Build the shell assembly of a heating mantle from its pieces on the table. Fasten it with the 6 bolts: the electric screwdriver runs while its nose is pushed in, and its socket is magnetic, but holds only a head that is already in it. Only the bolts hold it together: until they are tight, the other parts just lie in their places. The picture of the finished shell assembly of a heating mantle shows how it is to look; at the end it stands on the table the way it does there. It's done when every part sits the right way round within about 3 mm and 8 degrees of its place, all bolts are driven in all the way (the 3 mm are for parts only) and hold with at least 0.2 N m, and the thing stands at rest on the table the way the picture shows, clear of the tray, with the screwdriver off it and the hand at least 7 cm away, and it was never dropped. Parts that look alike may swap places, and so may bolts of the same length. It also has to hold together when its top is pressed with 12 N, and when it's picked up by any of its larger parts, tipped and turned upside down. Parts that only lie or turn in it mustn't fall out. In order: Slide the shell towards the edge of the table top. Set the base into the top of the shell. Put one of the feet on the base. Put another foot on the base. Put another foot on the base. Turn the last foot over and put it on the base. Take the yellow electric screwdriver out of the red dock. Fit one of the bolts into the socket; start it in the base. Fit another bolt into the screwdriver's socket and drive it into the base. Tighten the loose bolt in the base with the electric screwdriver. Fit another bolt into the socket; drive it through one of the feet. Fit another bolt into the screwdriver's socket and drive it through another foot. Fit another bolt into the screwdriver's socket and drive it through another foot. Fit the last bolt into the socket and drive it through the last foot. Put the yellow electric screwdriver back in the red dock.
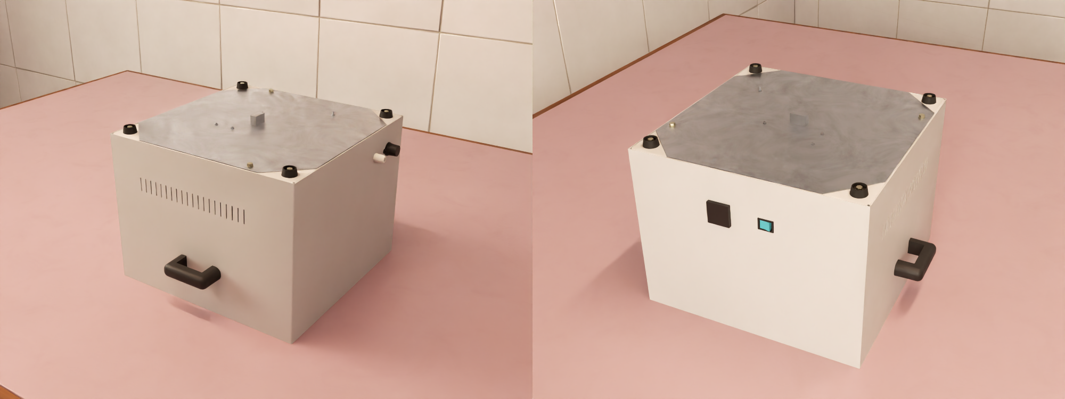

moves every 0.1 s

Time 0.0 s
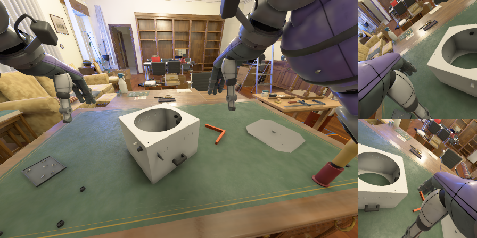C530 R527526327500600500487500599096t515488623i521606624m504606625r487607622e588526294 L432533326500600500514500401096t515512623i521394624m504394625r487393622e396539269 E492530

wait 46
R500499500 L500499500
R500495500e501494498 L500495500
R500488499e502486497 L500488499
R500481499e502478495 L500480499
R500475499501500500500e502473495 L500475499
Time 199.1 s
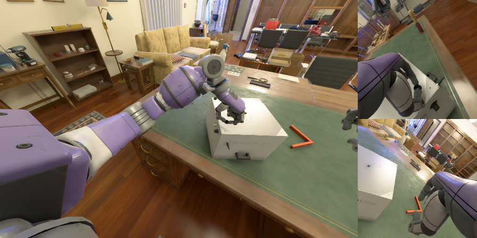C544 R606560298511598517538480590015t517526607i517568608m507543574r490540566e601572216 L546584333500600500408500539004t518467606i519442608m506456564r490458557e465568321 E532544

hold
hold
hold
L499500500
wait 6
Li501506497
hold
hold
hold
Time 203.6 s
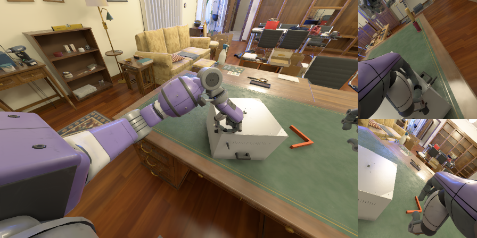C544 R606560298510598517538480590015t517526607i517568608m507543574r490540566e601572216 L545591329500600500408500539004t518467607i519442608m506456564r490458557e462573318 E532544

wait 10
Lt499499499i500503499
Lt501500500i500501500
Lt500501500i500499500
L500501500t500502500i500498500
Lt500503500i500497500
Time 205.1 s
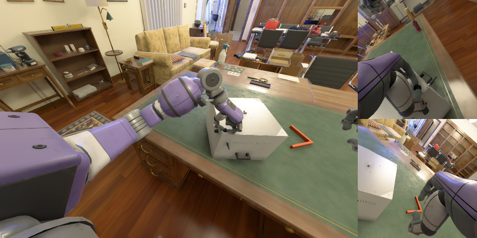C544 R606560298510598517538480590015t517526607i517568608m507543574r490540566e601572216 L545591329500600500408500539006t518469607i519441608m506456564r490458557e462573318 E532544

Lt500504500i500496500
Lt500507501i499490499m500501504r500501503
Lt499504500i498490499m500500506r500501505
Li498494500m500500506r500501506
Li499499500m500500506r500501505
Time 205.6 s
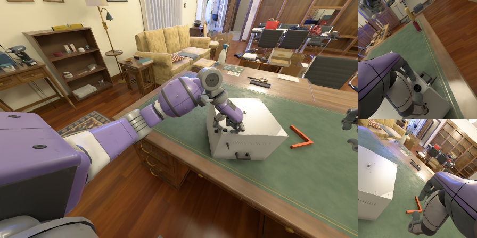C544 R606560298510598517538480590015t517526607i517568608m507543574r490540566e601571216 L545591329500600500408500539017t517475607i517430608m506456570r490459563e462573318 E532544

Lr500501504
Li500502500
Li500501500m500500501
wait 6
L500498500
L500495500
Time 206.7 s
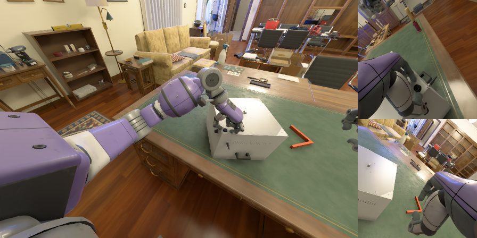C544 R606560298510598517538480590015t517526607i517568608m507543574r490540566e601571216 L545591329500600500408500539016t517475607i517432608m506456574r490460566e462573318 E532544

L500492501
L500490503
L501489506
L502489508
L502491508
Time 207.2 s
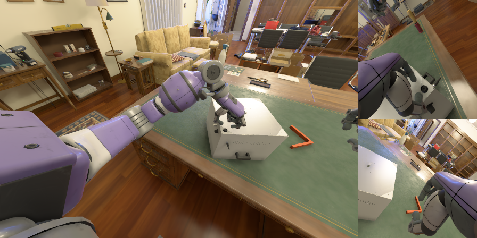C544 R606560298510598517538480590015t517526607i517568608m507543574r490540566e601572216 L546586331500600500408500539016t517475607i517432608m506456574r490460566e464570320 E532544

L502493507
L501496504
hold
L500500500
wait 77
L497495502500499500500
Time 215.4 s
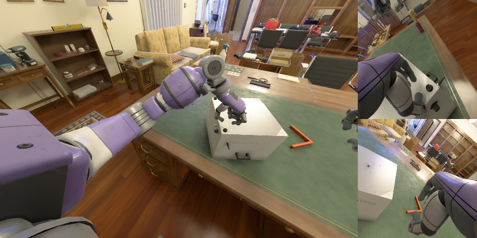C544 R606560298510598517538480590015t517526607i517568608m507543574r490540566e601571216 L546584333500600500408500539016t517475607i517432608m506456574r490460566e465568321 E532544

L491486505500497500500
L480484510500493500500
L468492517500489500500
L459503523500486500500
L457510525500485500500
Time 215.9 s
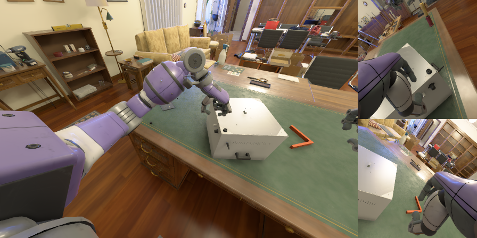C544 R606560298510598518538480590015t517526607i517568608m507543574r490540566e601572216 L531580342501600500402501522016t517475607i517432608m506456574r490460566e454568322 E532544

L458513525500485500500
L458513525500486500500
L458514526500486501500
L458515526499486501500
L459515525500486500500
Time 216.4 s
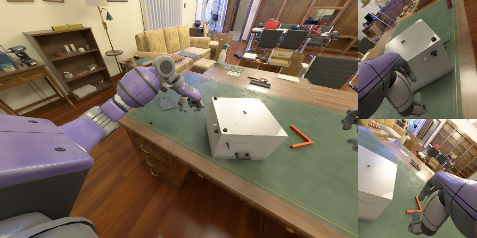C544 R606560298510598518538480590015t517526607i517568608m507543574r490540566e601572216 L509588355500600499400500496016t517475607i517432608m506456574r490460566e434569317 E533544

L458516525500486500500
L458518524500487500500
L459520524500488500500
L460522524500488501500
L461522523500488501500
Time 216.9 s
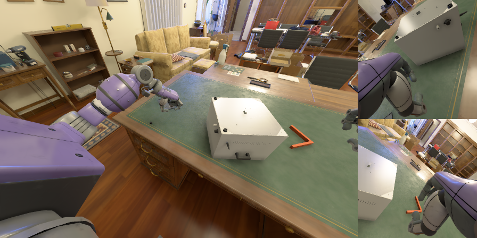C544 R606560298510598518538480590015t517526607i517568608m507543574r490540566e601572216 L488598368500600499404500473016t517475607i517432608m506456574r490460566e419569311 E532544

L461523523501489500500
L461524523501489500500
L462523523500489501500
L461524524500489501500
L461525524501489500500
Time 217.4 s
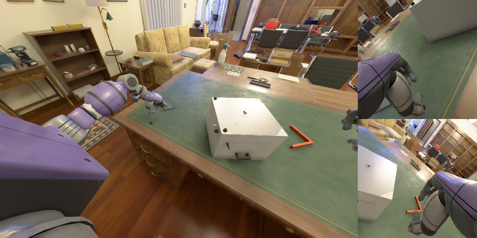C544 R606560298510598518538480590015t517526607i517568608m507543574r490540566e601572216 L467610380500600499411500454016t517475607i517432608m506456574r490460566e413569307 E532544

L461525523501489500500
L464526521500490501500
L467530520500491501500
L476532515501493500500
L487531508501496500500
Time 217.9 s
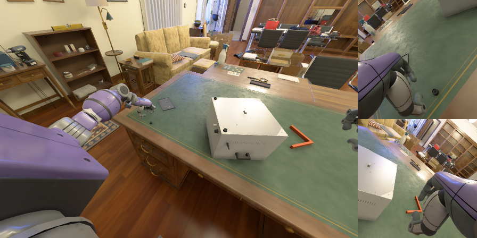C544 R606560298510598517538480590015t517526607i517568608m507543574r490540566e601572216 L451626390501600500420500440016t517475607i517432608m506456574r490460566e416571307 E532544

L497524502
L500512500
L500503500500500501500
L500500500
hold
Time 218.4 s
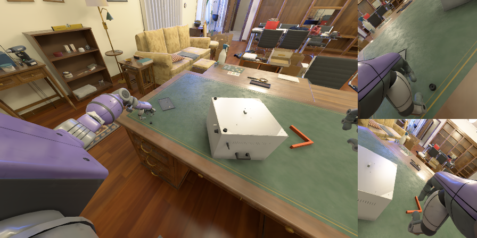C544 R606560298511598517538480590015t517526607i517568608m507543574r490540566e601572216 L450631390500600500420500440016t517475607i517432608m506456574r490460566e418573307 E532544

hold
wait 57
L501502499
L505507495
L507512492
L508515492
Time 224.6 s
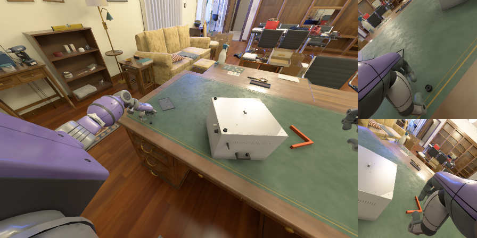C544 R606560298510598517538480590015t517526607i517568608m507543574r490540566e601572216 L452633388500600500420500440016t517475607i517432608m506456574r490460566e418575306 E532544

L506515493
L504512496
L502509498
hold
hold
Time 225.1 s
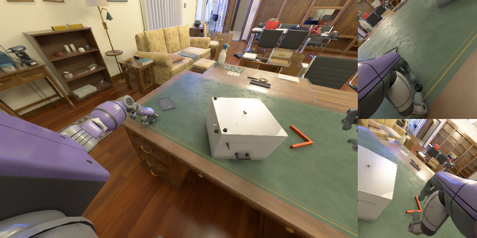C544 R606560298510598517538480590015t517526607i517568608m507543574r490540566e601571216 L454639386500600500420500440016t517475607i517432608m506456574r490460566e419577304 E532544

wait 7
L500501500
hold
hold
L500501500
hold
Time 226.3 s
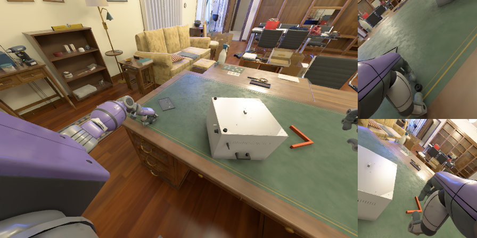C544 R606560298510598517538480590015t517526607i517568608m507543574r490540566e601572216 L454639386500600500420500440016t517475607i517432608m506456574r490460566e419577304 E532544

L500501500
L500501500
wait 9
L500501500
hold
hold
hold
hold
hold
Li500500501
hold
hold
hold
hold
hold
Le505506498
hold
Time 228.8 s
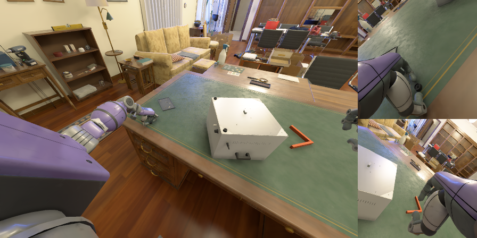C544 R606560298510598517538480590015t517526607i517568608m507543574r490540566e601572216 L454639387500600500420500440015t517474607i517432608m506456574r490460566e420578304 E532544

hold
L500501500500500500500
Lt501495500i501505500
hold
hold
Li500505500
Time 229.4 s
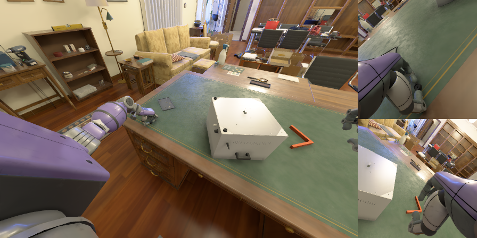C544 R606560298510598517538480590015t517526607i517568608m507543574r490540566e601571216 L454639386500600500420500440009t518470607i518436608m506456574r490460566e421579304 E532544

Lt500499500
Lt500498500i500505501
Lt500497500i501505501
Lt500496500
Lt500501499i500501499
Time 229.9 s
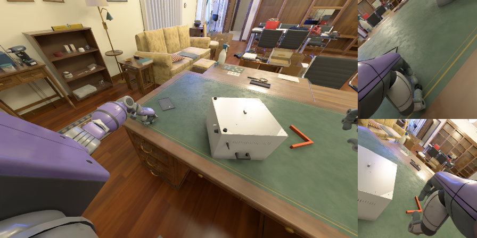C544 R606560298510598517538480590015t517526607i517568608m507543574r490540566e601571216 L454639387500600500420500440004t518468607i519442609m506456574r490460566e421579304 E532544

Lt500498498i500502498m500500499r500500499
Lt500497497i500504497m500500497r500500497
hold
Lm500500497r500500497
L500501500t500497499m500500497r500500497
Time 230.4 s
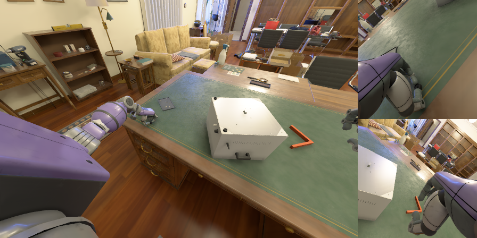C544 R606560298510598517538480590015t517526607i517568608m507543574r490540566e601571216 L454639386500600500420500440003t518467606i518441608m506456571r490460563e421579304 E532544

Lm500500497
Lm500500497r500500497
Lm500500497
Lm500500497r500499498
hold
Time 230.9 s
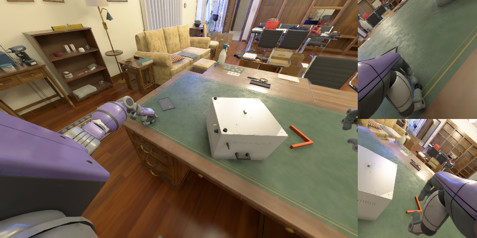C544 R606560298510598517538480590015t517526607i517568608m507543574r490540566e601571216 L454639386500600500420500440003t518467606i518441608m506456566r490460559e420579304 E532544

L501499500m500499498r500499499
L503490498r500499499
L507479496501500499500
L512469493502499499500r500499499
L517465491502498499500
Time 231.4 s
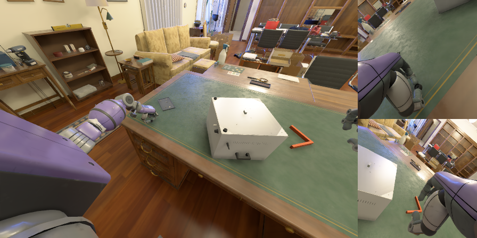C544 R606560298510598517538480590015t517526607i517568608m507543574r490540566e601571216 L457632385501600501420502439004t518467607i518441608m506455564r490458558e416578302 E532544

L521464489501498498500
L523465488501498498500
L523465489502498498500
L524464489502498498500
L524465488502498498500
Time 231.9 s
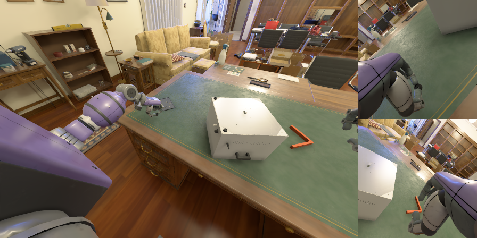C544 R606560298510598517538480590015t517526607i517568608m507543574r490540566e601571216 L469613379504600505423506436004t518467607i518441608m506455564r490458557e411575300 E532544

L524466488502498498500
L524466488502498498500
L524467488502498498500
L525467488502498498500
L526467487501498498500
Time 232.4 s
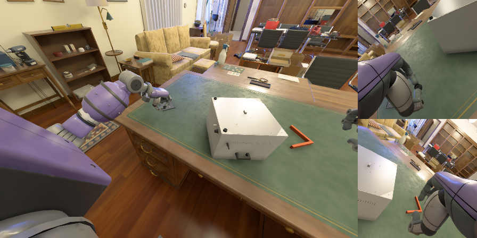C544 R606560298511598517538480590015t517526607i517568608m507543574r490540566e601571216 L481595373506599509426511434004t518467607i518441608m506455564r490458557e412573302 E532544

L527466487501498498500
L528468487502498499500
L528470486502498498500
L528471485502498498500
L528471485502498498500
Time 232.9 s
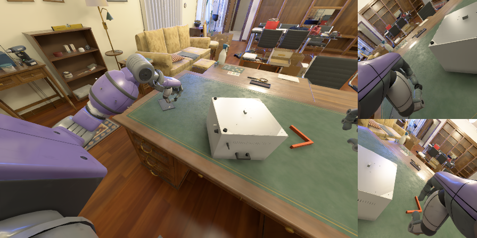C544 R606560298511598517538480590015t517526607i517568608m507543574r490540566e601571216 L496578365509599513429515431004t518467607i518441608m506455564r490458557e420571309 E532544

L529471485502498498500
L530470485502498498500
L528471486
L525475488501499499500
L520481490502499499500
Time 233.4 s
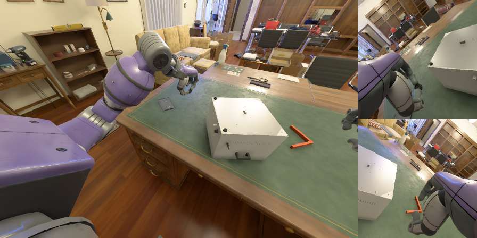C544 R606560298511598517538480590015t517526607i517568608m507543574r490540566e601571216 L511563358511598517432519429004t518467607i518442608m506455564r490458557e434568318 E532544

L512489494501499499500
L504496498
hold
hold
hold
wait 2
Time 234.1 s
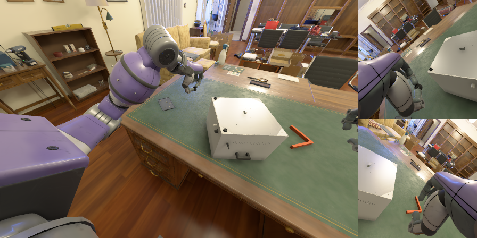C544 R606560298510598517538480590015t517526607i517568608m507543574r490540566e601571216 L514560356512598517433521429004t518467607i518442608m506455564r490458557e437568319 E532544

Lt501497498
B504499500
B515496500
B530491500
B544487500
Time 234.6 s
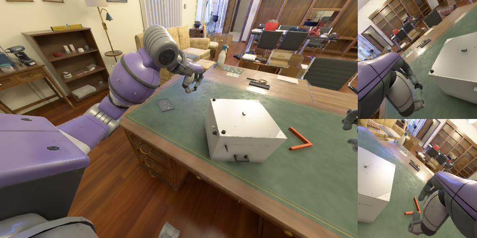C544 R606560298511598518538479590015t517526607i517568608m507543574r490540566e602572217 L514560356512598518433521429004t518467606i518441608m506455564r490458557e438568320 E533544

B552484500
B556483499
B555483499
B548486500
B538489500
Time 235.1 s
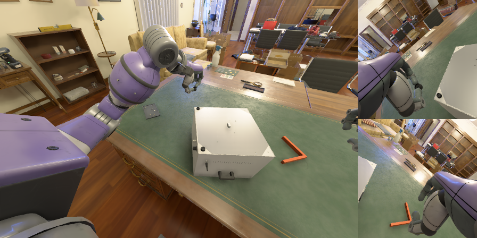C544 R606560298510598517538480590015t517526607i517568608m507543574r490540566e600571216 L514560356511598517433520429004t518467606i518441608m506455564r490458557e437568319 E532544

B524493500
hold
hold
hold
hold
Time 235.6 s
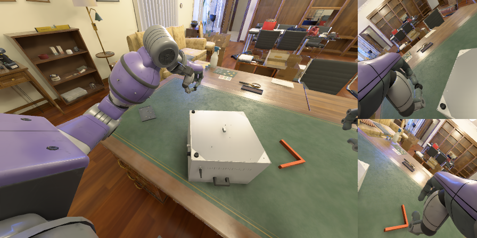C544 R606560298511598518538480590015t517526607i517568608m507543574r490540566e601572216 L514560356512598518433521429004t518467606i518441608m506455564r490458557e438568320 E533544

Lt499497498
hold
hold
hold
hold
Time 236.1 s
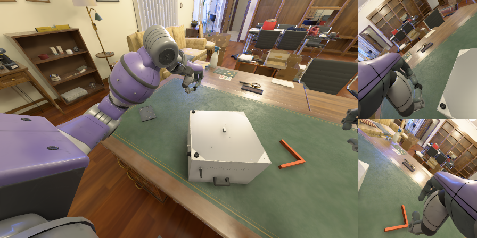C544 R606560298510598517538480590015t517526607i517568608m507543574r490540566e601572216 L514560356512598517433521429004t518467606i518441608m506455564r490458557e437568319 E533544

hold
hold
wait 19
E496499
E477493
E446484
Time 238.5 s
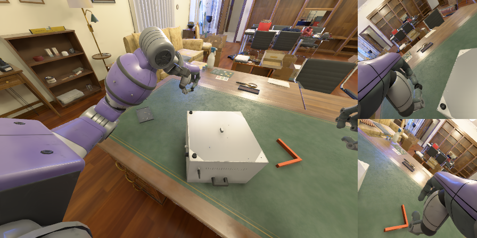C543 R603561303510598518534480592015t517526607i517568608m507543574r490540566e601572221 L508561357511598518436521426004t518467606i518441608m506455564r490458557e433568316 E530543

E416475
E400471
E407472
E434480
hold
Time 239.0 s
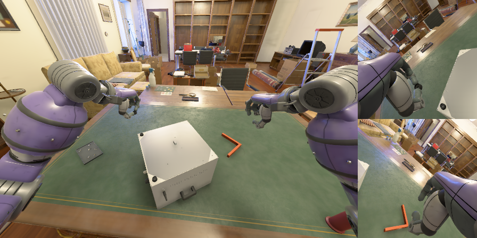C535 R562563339501598520491480598015t517526607i517568608m507543574r490540566e596574264 L453563347502598521474521406004t518467606i518441608m506455564r490458557e403571279 E505536

hold
hold
hold
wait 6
L501495501500499500500
L504486502499497499500
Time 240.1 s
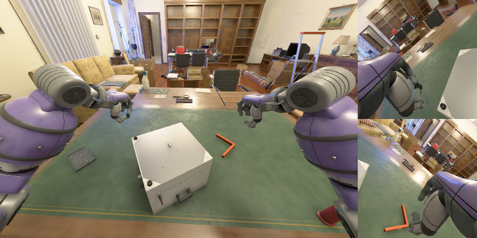C535 R559563341500598520488480597015t517526607i517568608m507543574r490540566e595575267 L450563346501598521477521405004t518467606i518441608m506455564r490458557e402570276 E503535

L509482504498492498500
L516487508498487498500
L521496510497483498500
L524501511497482498500
L524504510497482498500
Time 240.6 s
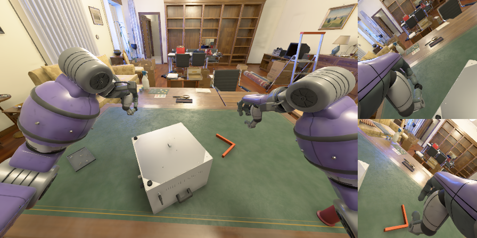C535 R559563341501598520488480597015t517526607i517568608m507543574r490540566e595574267 L458558350501599516501516401004t518467606i518441608m506455564r490458557e413566288 E503535

L524506511497482498500
L524507511497482498500
L524508511497482498500e527491515
L525508511498482498500t501498499e516480515
L526509511498482498500e510469516
